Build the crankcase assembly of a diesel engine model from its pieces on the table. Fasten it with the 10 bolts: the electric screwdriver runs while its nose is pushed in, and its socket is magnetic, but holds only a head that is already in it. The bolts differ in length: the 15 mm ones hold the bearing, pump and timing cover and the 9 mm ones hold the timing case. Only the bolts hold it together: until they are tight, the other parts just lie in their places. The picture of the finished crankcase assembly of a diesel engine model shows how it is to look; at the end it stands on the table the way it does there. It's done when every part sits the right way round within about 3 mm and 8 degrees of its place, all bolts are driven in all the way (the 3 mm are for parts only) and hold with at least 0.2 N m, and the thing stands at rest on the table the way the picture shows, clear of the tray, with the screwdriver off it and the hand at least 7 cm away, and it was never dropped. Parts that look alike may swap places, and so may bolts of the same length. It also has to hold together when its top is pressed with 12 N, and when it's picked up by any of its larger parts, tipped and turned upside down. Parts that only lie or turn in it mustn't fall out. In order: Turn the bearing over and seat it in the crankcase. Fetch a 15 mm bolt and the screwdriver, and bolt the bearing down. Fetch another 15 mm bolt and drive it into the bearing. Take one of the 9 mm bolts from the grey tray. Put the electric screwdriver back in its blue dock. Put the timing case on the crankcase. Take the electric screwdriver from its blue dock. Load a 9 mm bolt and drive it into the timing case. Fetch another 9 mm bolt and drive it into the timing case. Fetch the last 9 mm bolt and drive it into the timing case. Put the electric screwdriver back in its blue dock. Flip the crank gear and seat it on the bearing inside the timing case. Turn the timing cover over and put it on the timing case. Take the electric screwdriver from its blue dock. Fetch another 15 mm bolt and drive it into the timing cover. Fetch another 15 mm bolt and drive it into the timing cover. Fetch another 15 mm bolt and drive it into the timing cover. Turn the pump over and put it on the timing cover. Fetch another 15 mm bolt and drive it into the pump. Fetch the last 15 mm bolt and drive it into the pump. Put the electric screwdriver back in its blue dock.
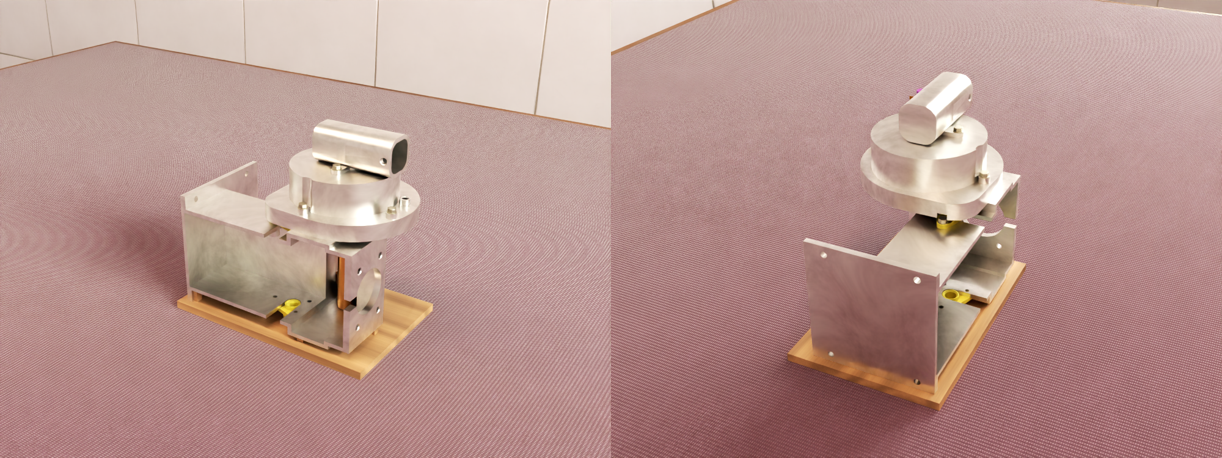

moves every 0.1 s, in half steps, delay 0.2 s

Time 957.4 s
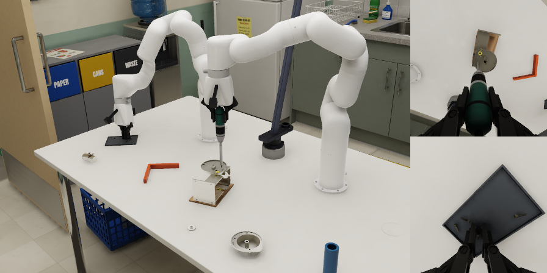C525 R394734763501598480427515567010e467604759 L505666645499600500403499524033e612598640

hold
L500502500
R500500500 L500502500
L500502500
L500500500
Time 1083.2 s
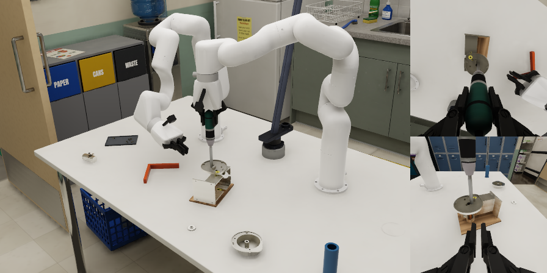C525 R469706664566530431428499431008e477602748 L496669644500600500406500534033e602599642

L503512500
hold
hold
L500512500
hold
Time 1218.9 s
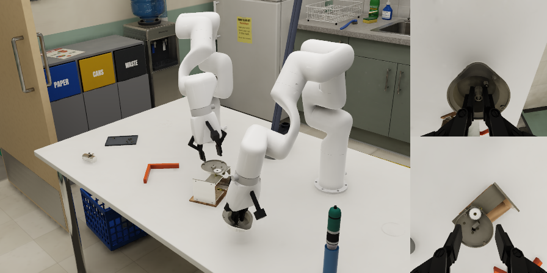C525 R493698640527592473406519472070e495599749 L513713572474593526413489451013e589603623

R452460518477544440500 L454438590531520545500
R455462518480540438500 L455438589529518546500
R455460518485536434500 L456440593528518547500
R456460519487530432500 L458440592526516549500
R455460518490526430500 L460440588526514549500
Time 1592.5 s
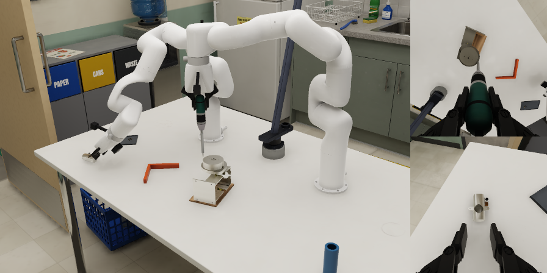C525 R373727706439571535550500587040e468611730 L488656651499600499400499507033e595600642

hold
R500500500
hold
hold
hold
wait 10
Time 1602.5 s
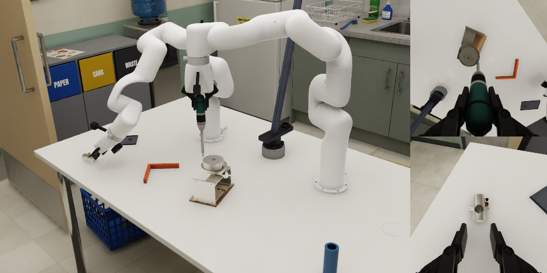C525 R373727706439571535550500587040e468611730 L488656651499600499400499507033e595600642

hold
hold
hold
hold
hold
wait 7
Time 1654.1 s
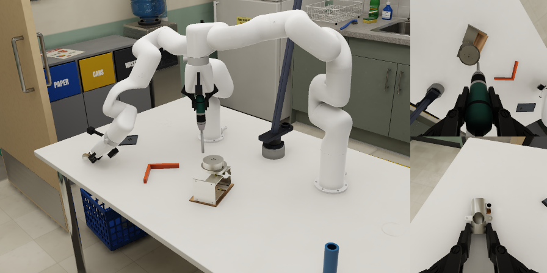C525 R368732710438571534548499588026e463615728 L490656650499600499400499499033e596599643

R530456498540460476500 L563490432500482500500
R541456496553444467500 L568490420500480500500
R545458500561438461500 L565490425500480500500
R551464501566434457500 L565492423499480498500
R551468498566432457500 L564488421500480500500e538506528
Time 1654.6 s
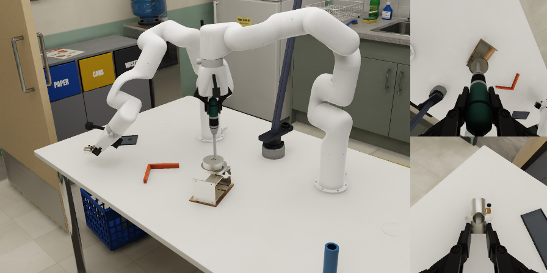C525 R376722710441572537507458591026e471607735 L505654632499600499401499483033e611599649

R556480497566430454500 L567490418500480500500
R558488497566430454500 L568490420500480500500
R562496499564432452500 L567490421499480498500
R565500496563430451500 L567490421499480498500
R564500498560432451500 L567488424500482500500
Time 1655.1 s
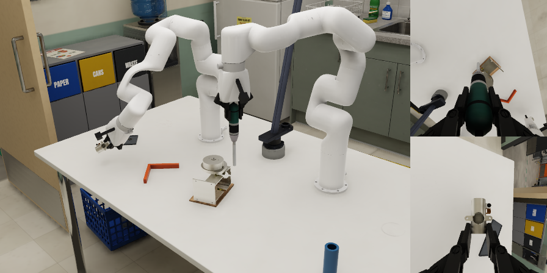C525 R391717709445572543439430538026e477603741 L522652611499600499406499465033e619600655

R561500497559432449500 L564488427500482500500
R562502499559432449500 L553492436500484500500
R561502497558432448500 L542494451500486500500
R558504497553440451500 L525494471
R547508499544450459500 L512496487
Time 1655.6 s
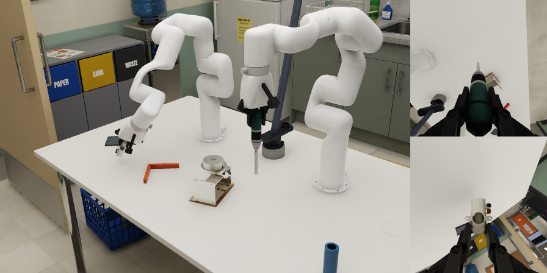C525 R406717709449571548414462465026e482602744 L536650595499600499412499453033e622601657

R534516500530464471500 L502498496499500498500
R517518501515482484500
R507512499506492492500
R502506499
hold
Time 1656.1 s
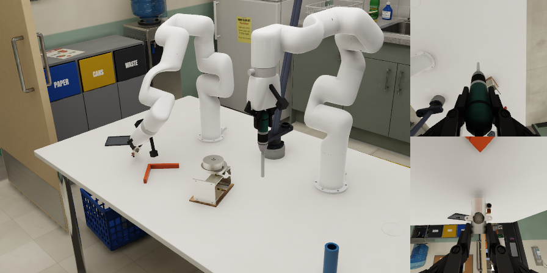C525 R415720709452571552427500432026e483602742 L538650592500600498413499450033e622601657

hold
hold
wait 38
R500502500
R500504500501500502500
R500510500
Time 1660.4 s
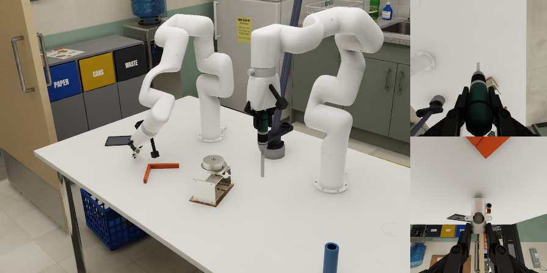C525 R415721709452571552427500432026e482602742 L538650592499600498413499451033e622601657

R500514497503500503500
R500514497
R502512499
hold
hold
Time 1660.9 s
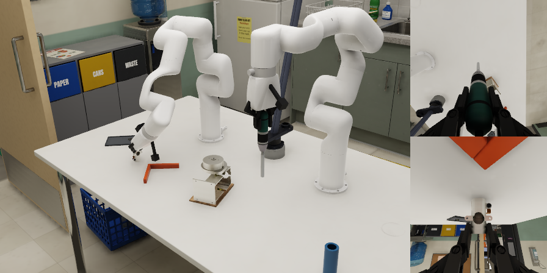C525 R415724708451569553427500432026e481603739 L538650592499600498413499451033e622601657

R500502500
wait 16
R500502500500500500515
R500502500500500500513
hold
hold
hold
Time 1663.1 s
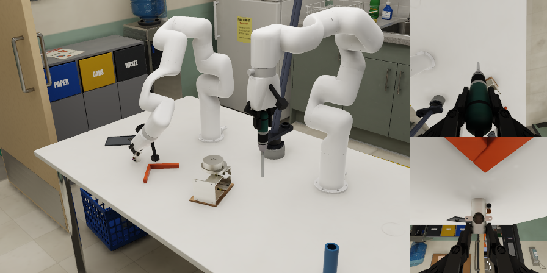C525 R415724708451569553427500432033e481603739 L538650592499600498413499451033e622601657

hold
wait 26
R502498499
R505494496
R509484489499500498500
R512476487496500495500
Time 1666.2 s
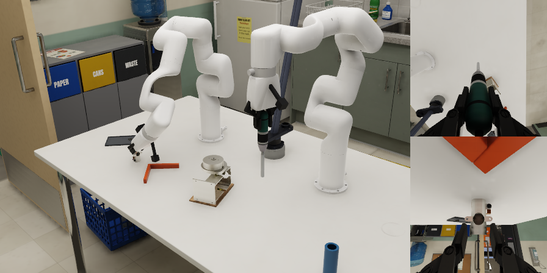C525 R415724708451569553427500432039e481603739 L538650592499600498413499451033e622601657

R511472488487500488500
R506472498479502479500
R492474509468502469500
R487480516462500462500
R480482523456502459500
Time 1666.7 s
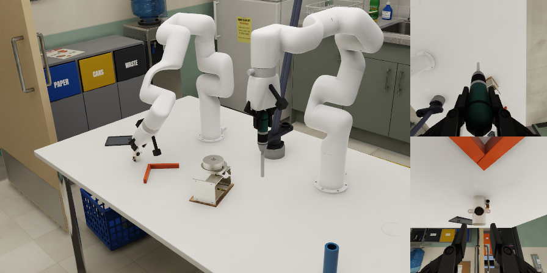C525 R418717706459580544427500432039e486600749 L538650592499600499413499451033e622601657

R480484520455500457500
R477490522455500457500
R477494522456500459500
R475498527455502457500
R476500524455502457500
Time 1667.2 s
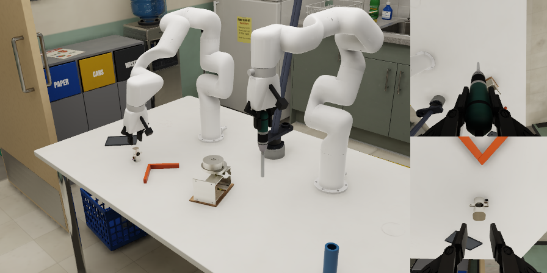C525 R413714711492599510427501431039e489598760 L538650592499600498413499451033e622601657

R477504525455502457500
R479504521455500457500
R480512523455500457500
R480516520453500458500
R482522519455502457500
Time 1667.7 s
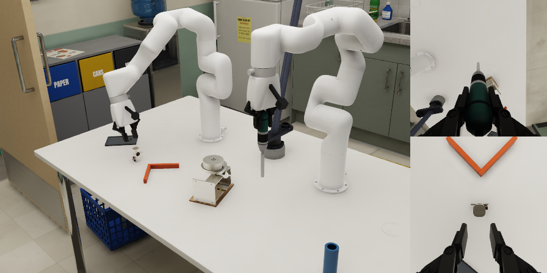C525 R407714717532589468428501431039e476601752 L538650592499600498413499451033e622601657

R482522516458502460500
R489522509466500466500
R497522503473500475500
R508520493484500485500
R510518494
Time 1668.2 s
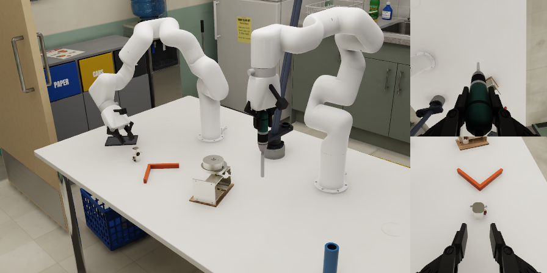C525 R403719720554562443428500431039e451614747 L538650592499600498413499451033e622601657

R506508492497500497500
hold
hold
hold
hold
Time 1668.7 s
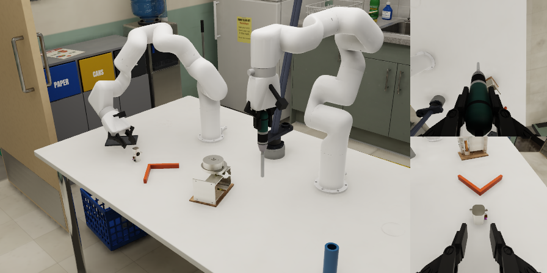C525 R405722719557557441428500431039e449617746 L538650592499600498413499451033e622601657

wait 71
R502500499
R503502497
R506506495
R511512488
R515516484
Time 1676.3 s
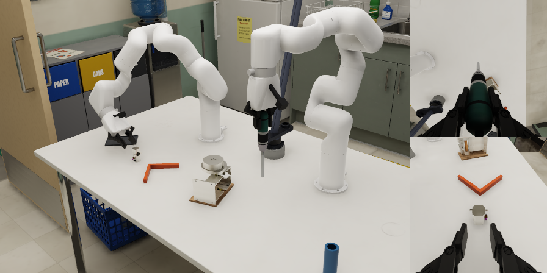C525 R406723718557557441428500431039e449616746 L538650592499600498413499451033e622601657

R518518481
R518518481
R519518479
R517516483
R515514487
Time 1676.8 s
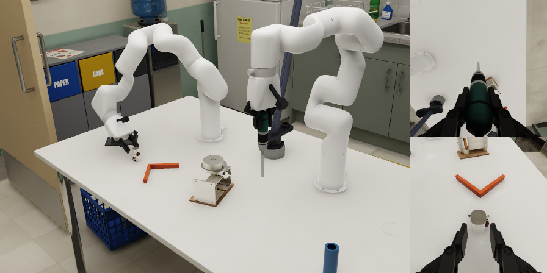C525 R410727714557557441428500431039e450616744 L538650592499600498413499451033e622601657

R509508492
R506504495
R500502497
hold
hold
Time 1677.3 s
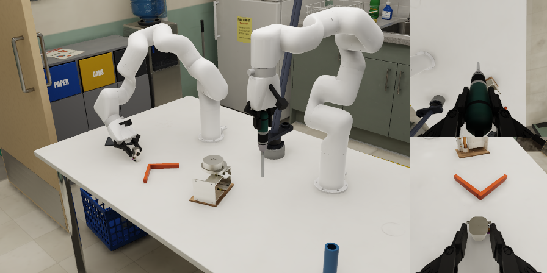C525 R412729711557557441428500431039e450616744 L538650592499600498413499451033e622601657

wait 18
R500500500500500500461
hold
hold
hold
hold
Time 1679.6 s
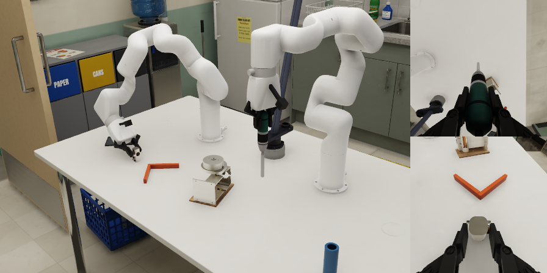C525 R412729711557557441428500431028e450616744 L538650592499600498413499451033e622601657

hold
hold
hold
hold
hold
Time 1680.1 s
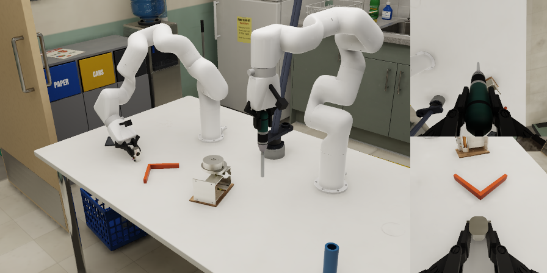C525 R412729711557557441428500431027e450616744 L538650592499600498413499451033e622601657

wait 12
R500496500
R502490499
R503474497503500500500
R508454493507502499500
R515432487519504497500
R527420482532506494500
R535414473539506493500
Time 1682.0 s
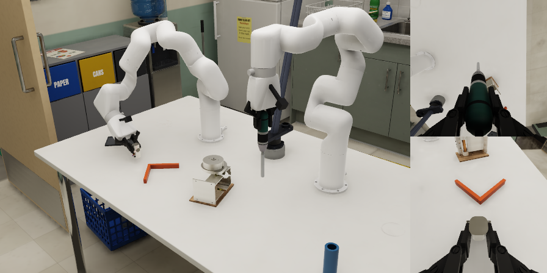C525 R414720710556560443426506433027e457611745 L538650592500600498413499451033e622601657

R540412470544508493500
R546408468546510495500
R549416465547512496500
R560438459547514496500
R571460447547514499500
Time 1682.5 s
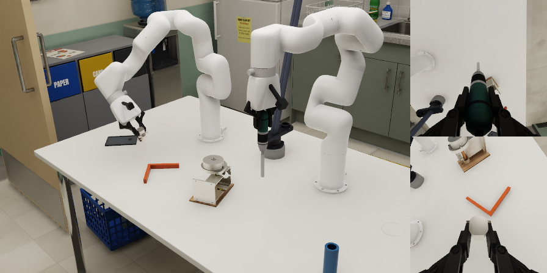C525 R426696701555576467421535450027e479601753 L538650592500600498413499451033e622601657

R577482439547514502500
R580496436545516503500
R584500435544516505500
R583498437542518509500
R586500434542518509500
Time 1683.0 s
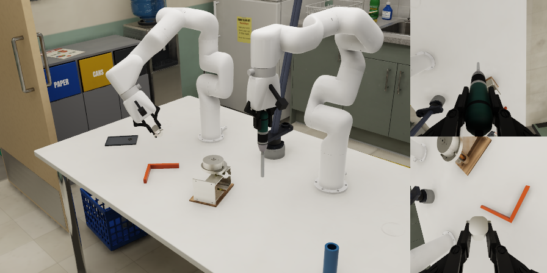C525 R444693687551585490416548476027e488599756 L538650592500600498413499451033e622601657

R583502437542518512500
R581500435542518512500
R584498435541518514500
R584500435541520517500
R586500434540520519500
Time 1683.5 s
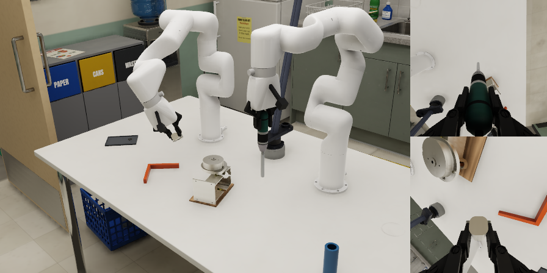C525 R468693668542589519409540512027e487600747 L538650592500600498413499451033e622601657

R584500435538518520500
R584500435538518523500
R584502435537518524500e510542407
R577506442534516524500
R560512453525512520500
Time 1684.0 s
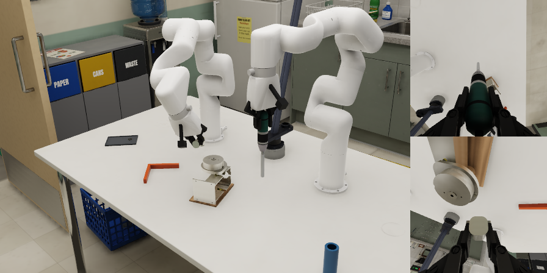C525 R490693651530585543408514537027e487608726 L538650592499600498413499451033e622601657

R547518465519510516500
R526524481511506509500
R509522492
R500516497
hold
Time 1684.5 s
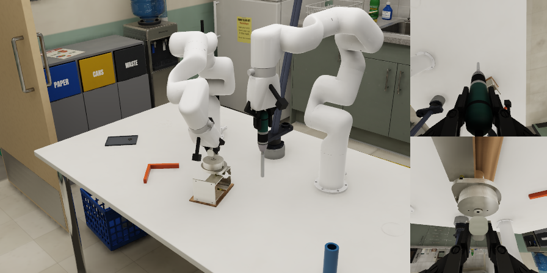C525 R498698645524582551410500543027e489616713 L538650592499600498413499451033e622601657

hold
hold
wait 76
R500502500
R500504500502502499500
R501508502
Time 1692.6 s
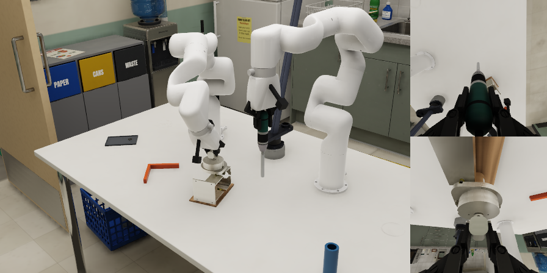C525 R498698645525582551410500543027e489616713 L538650592499600498413499451033e622601657

R498512501
R500514500
R501512502
R501506502
hold
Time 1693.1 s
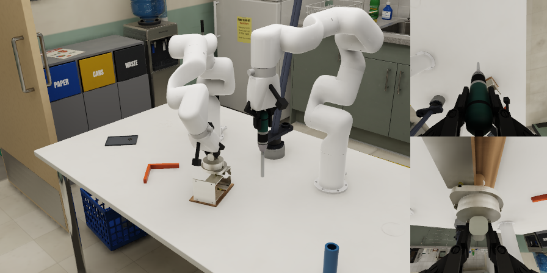C525 R498701645526582551410500544027e489617712 L538650592499600498413499451033e622601657

R500502500
hold
R499500498
hold
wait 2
R502500499
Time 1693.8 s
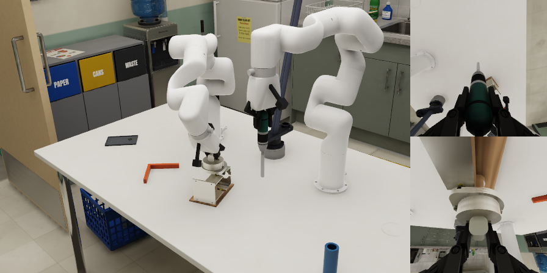C525 R498702645526582551410500544027e489617712 L538650592499600498413499451033e622601657

R500500500
hold
R500500500
R500502500
hold
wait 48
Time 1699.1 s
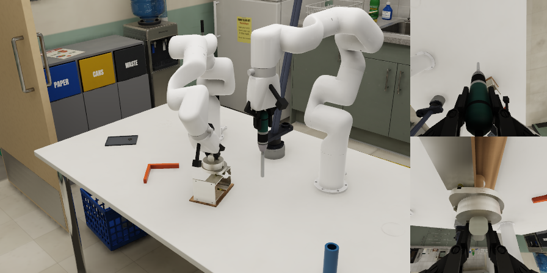C525 R498702645526582551410501544027e489617712 L538650592499600498413499451033e622601657

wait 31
R500502500500500500515
R500502500500500500509
hold
hold
hold
hold
